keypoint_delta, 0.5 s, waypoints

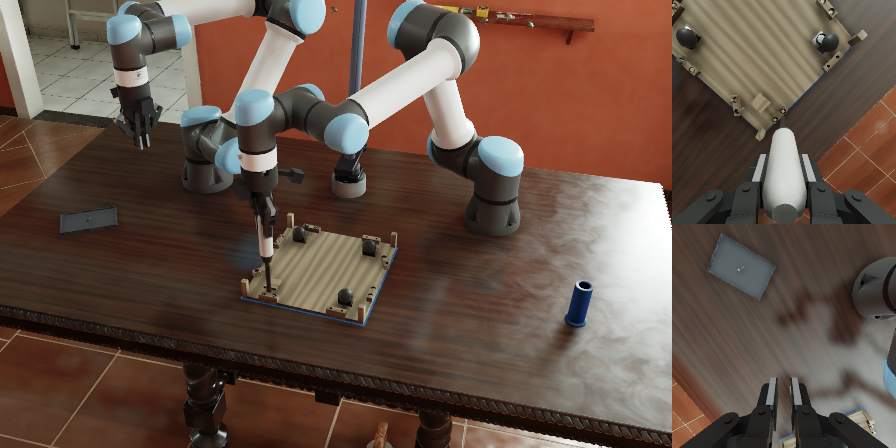R -477 799 1555, 0 100 0, 70 0 71, 11. L -151 847 1249, 2 100 0, 45 -1 -89, 29. Camera 1075, 0 56 83, 100 -1 0

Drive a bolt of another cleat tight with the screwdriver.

R500500500 L506505504495500508504500491
